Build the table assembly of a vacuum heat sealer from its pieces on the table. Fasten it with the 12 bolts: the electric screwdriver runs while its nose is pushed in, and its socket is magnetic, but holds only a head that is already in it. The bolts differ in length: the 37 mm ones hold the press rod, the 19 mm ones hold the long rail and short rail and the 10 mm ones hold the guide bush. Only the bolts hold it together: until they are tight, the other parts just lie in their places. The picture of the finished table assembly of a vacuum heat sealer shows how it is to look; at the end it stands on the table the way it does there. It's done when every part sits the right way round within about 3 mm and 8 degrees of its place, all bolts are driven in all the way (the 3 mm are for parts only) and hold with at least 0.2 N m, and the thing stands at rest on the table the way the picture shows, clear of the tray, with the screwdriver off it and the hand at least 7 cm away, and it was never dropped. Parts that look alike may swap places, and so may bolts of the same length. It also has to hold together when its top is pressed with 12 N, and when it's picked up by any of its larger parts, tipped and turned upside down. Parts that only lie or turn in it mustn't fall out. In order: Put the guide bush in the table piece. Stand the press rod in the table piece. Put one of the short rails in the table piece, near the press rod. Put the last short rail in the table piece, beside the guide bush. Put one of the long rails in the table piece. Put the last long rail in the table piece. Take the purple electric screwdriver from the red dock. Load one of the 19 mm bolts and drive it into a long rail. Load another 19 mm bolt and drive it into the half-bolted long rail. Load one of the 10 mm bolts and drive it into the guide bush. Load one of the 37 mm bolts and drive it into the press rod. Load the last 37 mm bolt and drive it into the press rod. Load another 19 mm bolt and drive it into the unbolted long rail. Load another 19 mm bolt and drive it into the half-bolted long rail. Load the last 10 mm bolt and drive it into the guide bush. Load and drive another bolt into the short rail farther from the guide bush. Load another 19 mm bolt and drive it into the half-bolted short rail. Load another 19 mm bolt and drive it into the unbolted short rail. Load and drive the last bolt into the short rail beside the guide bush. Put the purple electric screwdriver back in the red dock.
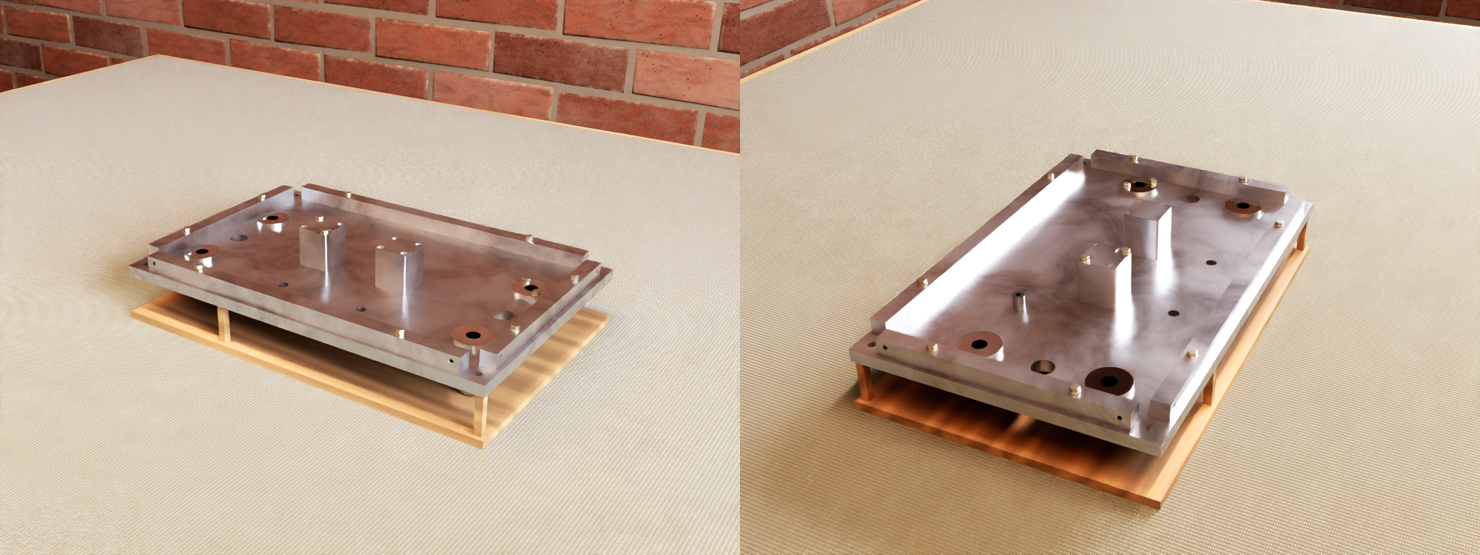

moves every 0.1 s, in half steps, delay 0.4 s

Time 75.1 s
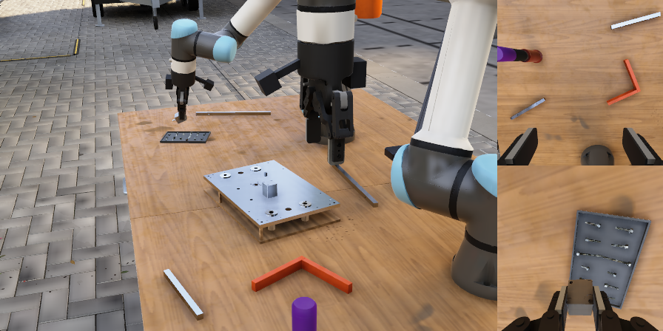C522 R443638704488597523502523403026 L527576447500600500476500597085

R543494405504494473500
R542494409504496473500
R544494407504496473500
R543492403502494473500
R545492401502494471500
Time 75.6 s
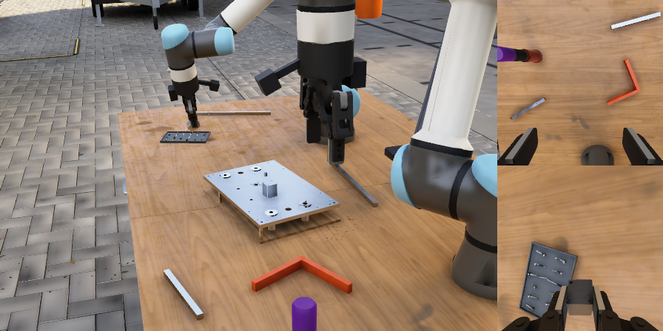C522 R456636676511595530516528405026 L527576447500600500476500597085

R546494399502496471500
R545494403502498471500
R543494401502496471500
R543492401500496472500
R545492403500498472500
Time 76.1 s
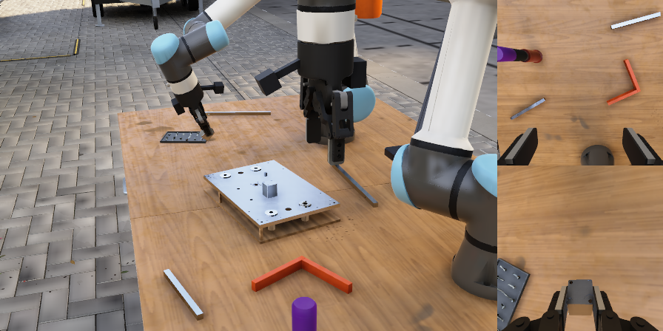C522 R468634650531588535528527408026 L527576447500600500476500597085

R545492401500498470500
R543494401500498470500
R544492399500498470500
R544492399500498470500
R543492401498500472500
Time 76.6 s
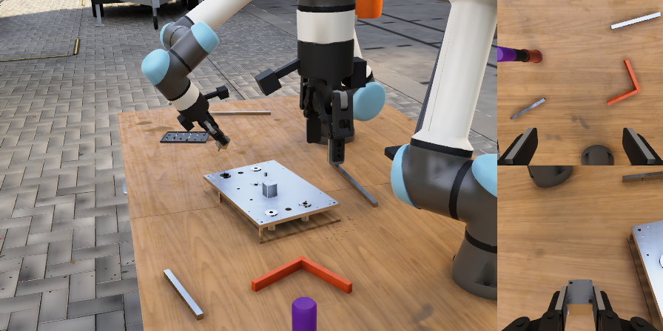C522 R480632623550578538538521410026 L527576447500600500476500597085

R542490399498500470500
R539494406498500472500
R538502414500500474500
R531512433499502478500
R520520455498502486500
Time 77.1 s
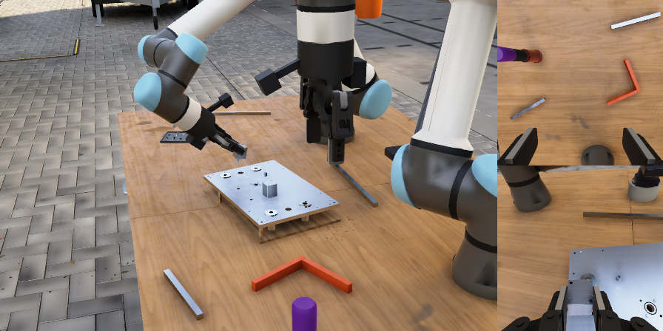C522 R492629597567563540544510411026 L527576447500600500476500597085

R509522477499502492500
R505518489 L500500500
R502512498
hold
hold
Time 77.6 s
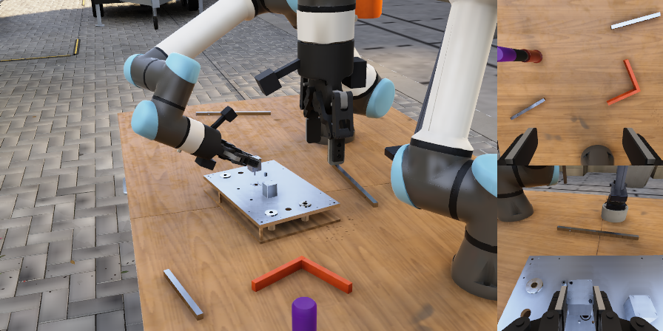C522 R500631579577551540546501411026 L527576447500600500476500597085

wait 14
R500502498
R500506498
R500508498
R500510500
R500510500
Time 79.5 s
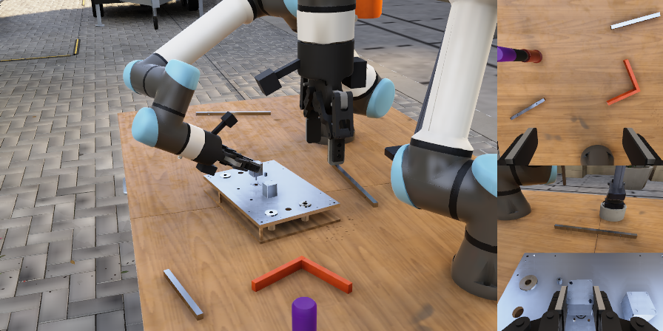C522 R500633578577550539545500411026 L527576447500600500476500597085

R498510500
R498510500
R500512500
R502510500
R502510500
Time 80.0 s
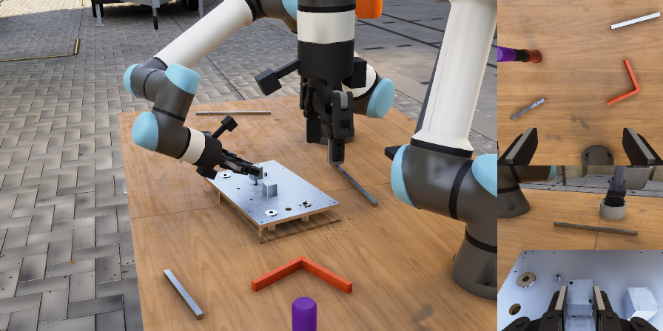C522 R500636578577550539545500411026 L527576447500600500476500597085

R500508500
R500506500
R498504500
R500504500
R500504500
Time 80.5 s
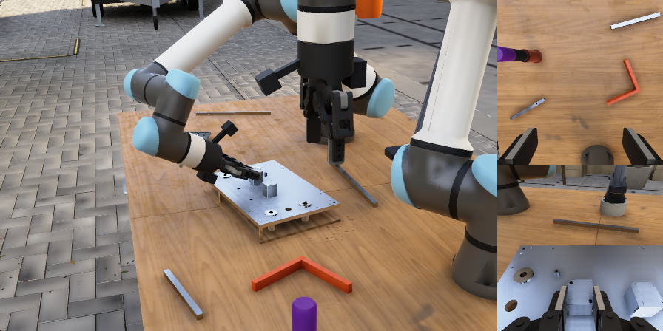C522 R500639578577550539545500411026 L527576447500600500476500597085

R500504500
R500504500
hold
R500500500
hold
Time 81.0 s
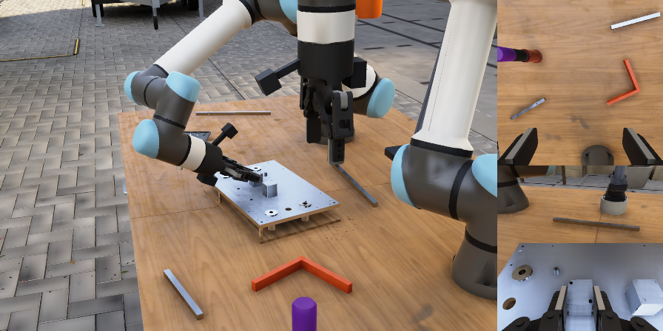C522 R500640578577550539545500411026 L527576447500600500476500597085

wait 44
L500500500500500500460
L506506497500502500460
R500502500 L513516492500506500460
L526532484500514500478
R500502500498500500515 L541546478500522500500
R500502500498500500509 L553560472500526500500
L556568468498528500500
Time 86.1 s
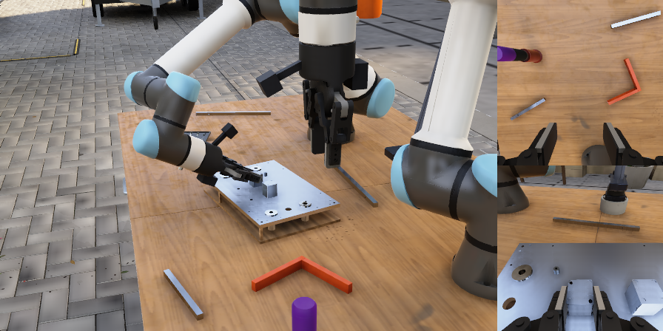C522 R500640578577550539545500411026 L528577447500600500477500597041

L558568466498530500500
L560568465498530500500
L558566468498530500500
L558568468498530498500
R498496500 L560570465498530498500
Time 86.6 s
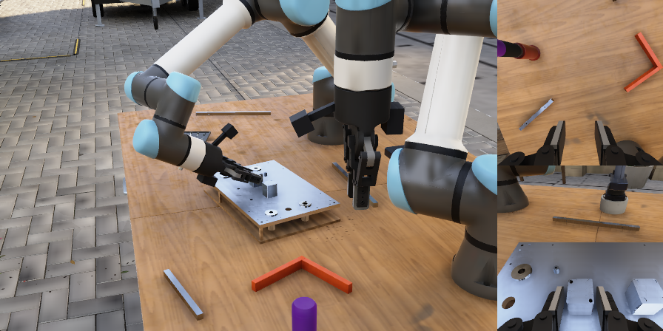C522 R500640578577550539545500411035 L540592439500600500499500600032

R494490499 L563574463498532498500
R489482495 L564570465498532500500
R487476494 L562568469500530500500
R485462492 L562570469498530498500
R484452490 L560570467498530498500
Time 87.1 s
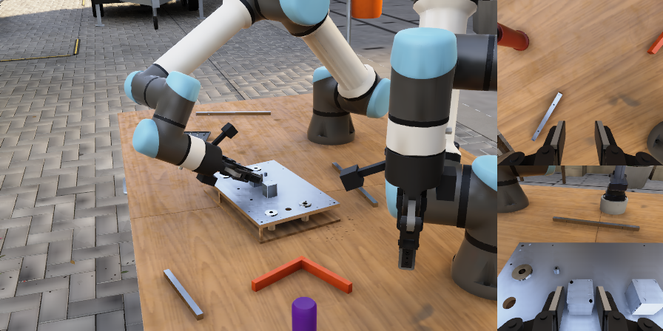C522 R499639578577550539545500411035 L557611430500600500528500596032

R487450492 L560568467498530498500
R489454493 L560568467498530498500
R491464495 L556564468498528498500
R494476499 L548556471498524498500
R498488500502500498500 L535542479498518498500
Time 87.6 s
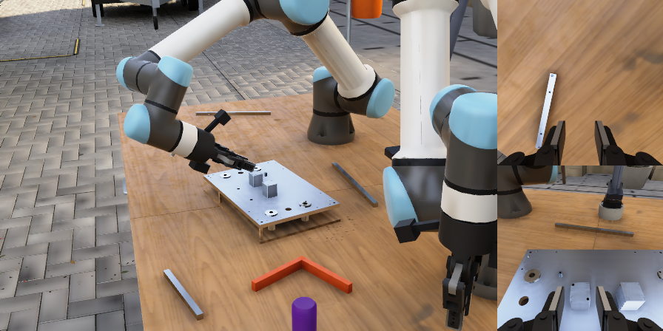C522 R496630576577551539545500411035 L573630421500600501554500584032

L521524489498510500500
L509510495498504500500
R500500500 L504502497498502498500
hold
hold
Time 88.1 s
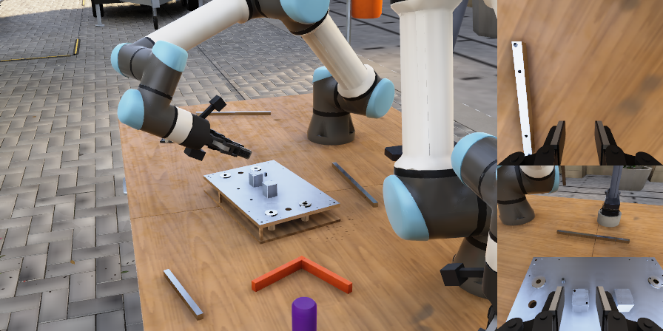C522 R494623575577550539545500411035 L585644414500600501571500571032

hold
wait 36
L497500494
L492500485
L486502470
L479502452500498500500
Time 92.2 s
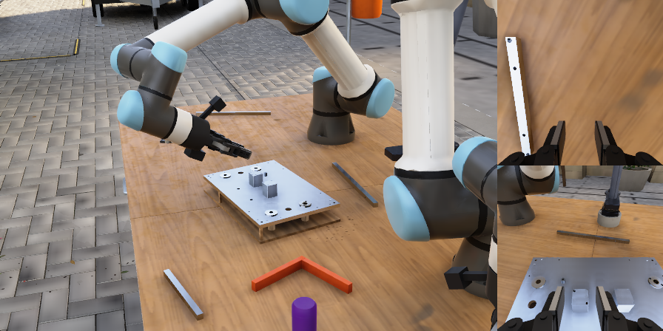C522 R494623575577550539545500411035 L587645413500600499572500569032

L474502441
L473500437
L476500445
L482500458
L488500475
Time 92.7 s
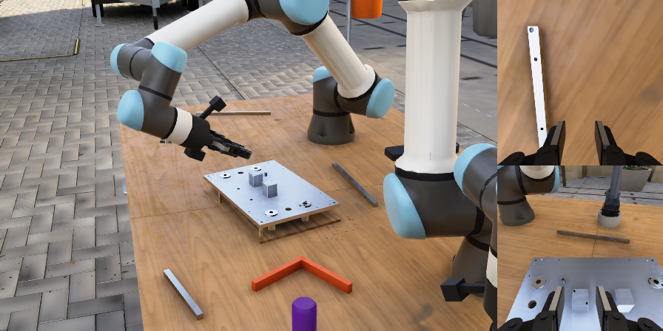C522 R494623575577550539545500411035 L583645405501600500571500570032

hold
L500500498
hold
hold
hold
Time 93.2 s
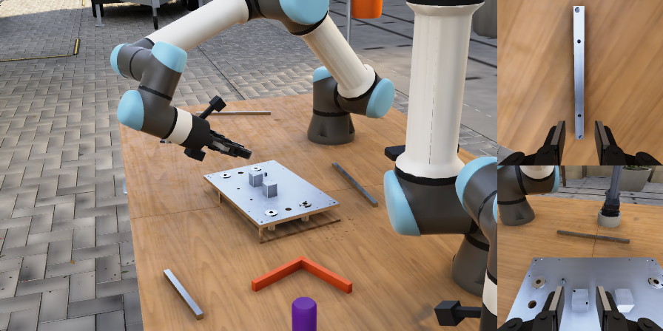C522 R494623575577550539545500411035 L578645394501600500571500570032

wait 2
L500502500
L500506500
L500512500
L502520500
L502526500
L500526500
L500524500
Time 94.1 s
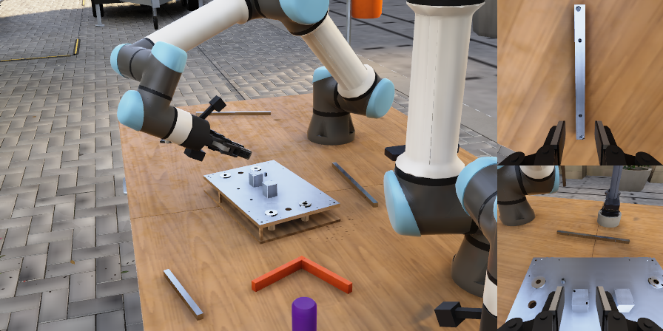C522 R494623575577550539545500411035 L578646394500600499571500570032

L500520500
L500514500
hold
hold
L500500500500498500468
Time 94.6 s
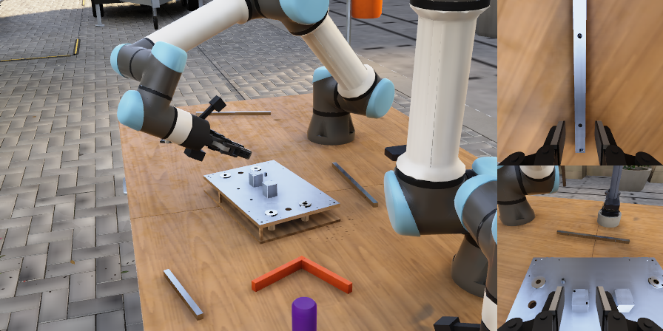C522 R494623575577550539545500411035 L578652394500600500571500570032

L500500500
hold
hold
hold
hold
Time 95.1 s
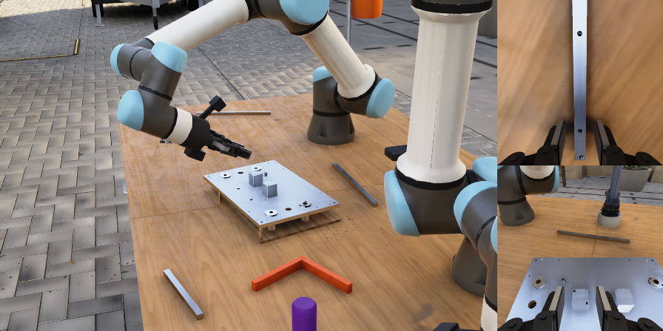C522 R494623575577550539545500411035 L578654394500600500571500570024

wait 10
L500498500
R504496497494504501500 L500490500
R507494495488510502500 L500478500
R511488492480516503500 L500462500
R515484492474522502500 L500448502
R518478487466530505500 L499436504502500500500
R522478485459536508500 L494432513506500499500
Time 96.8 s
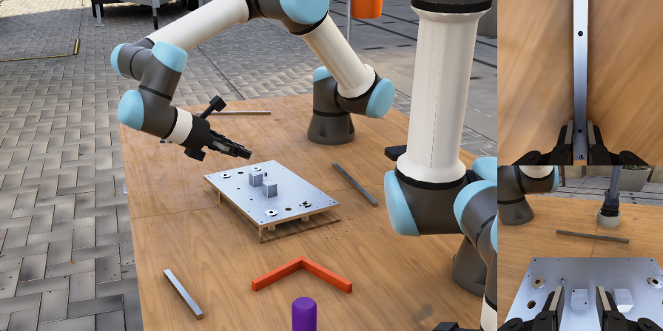C522 R494622575578550537544498410035 L578653394500600500571500571011

R524474485455538508500 L488434532512498496500
R522474487457536510500 L483446551518494496500
R520472487459534512500 L475460570522492495500
R520472487461534511500 L469470583527490492500
R520474485459536512500 L465472596531490490500
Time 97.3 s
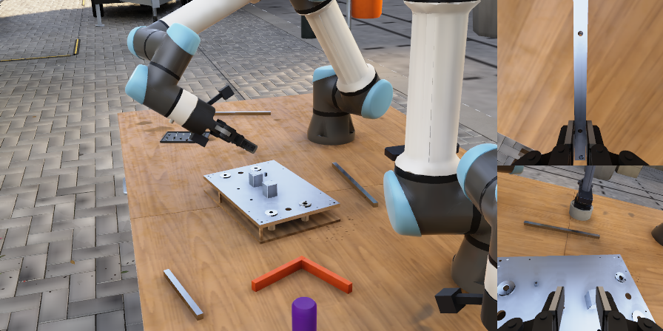C522 R498619572581558510527479406035 L578641395500600500571500571011

R520474485460538514500 L463474600533490489500
R522472487458538516500 L464472602533490489500
R522472487460538516500 L465472600533490489500
R518474487462538515500 L466474592531490490500
R518476487464536517500 L467476583527490490500
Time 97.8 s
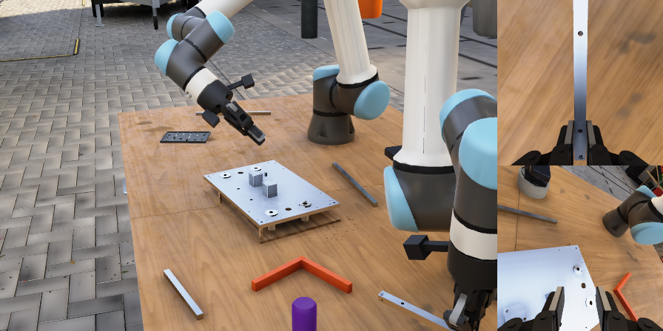C522 R504612568571559463502446416035 L572629412505598517566484574011

R519478489470532514500 L471478579525492490500
R517478492471528512500 L474480576525492492500
R513480492473524512500 L476480572525492490500
R515482494475524512500 L475480568523492491500
R515482492475524512500 L477482564521494491500
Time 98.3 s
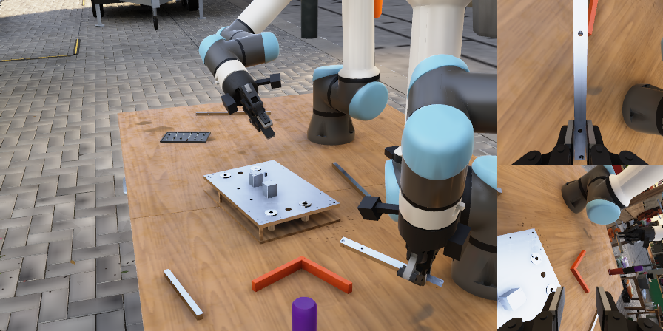C522 R510605564541546421488417445035 L562621440512588545555456571011

R515482492474526514500 L475482566523494491500
R515478490470532516500 L472478575525494488500
R519474489468536517500 L469474583527492488500
R519474489468534517500 L468472591529492488500
R515478490472528514500 L465472596530492486500
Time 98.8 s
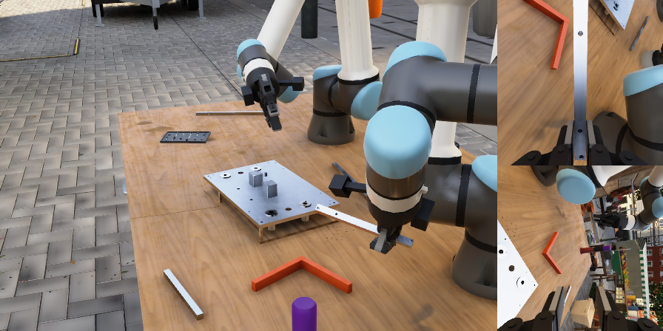C522 R514599562515531406488406467035 L555615460516577562546439564011

R509484493479522511500 L463470598532492483500
R506490497487516506500 L463470598532492483500
R504494497492508503500 L463472596530492484500
L465472594528494484500
L465472594530494484500
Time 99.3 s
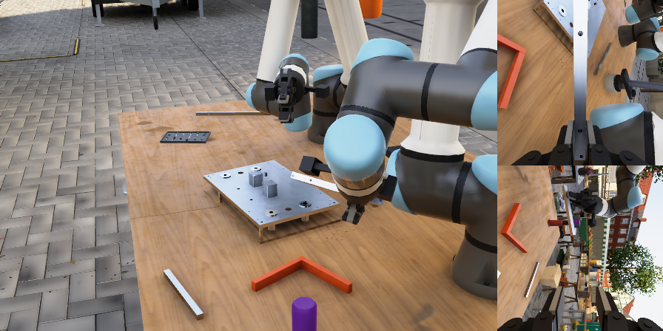C522 R518593560483507402497400494035 L547608483521558579534420550011

R500500500498500500500 L465472596530494484500
L463472600532494481500
L463472598530496482500
L467474585528496484500
L472478573524496487500
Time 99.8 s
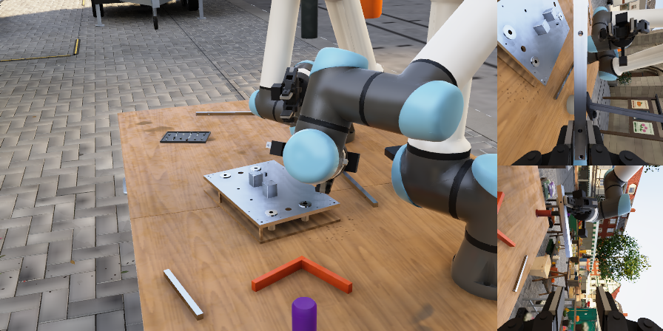C522 R519591559476500403500400500035 L538600509524533591519406529011

L478486547517496490500
L484492530511498492500
L492496517
hold
hold
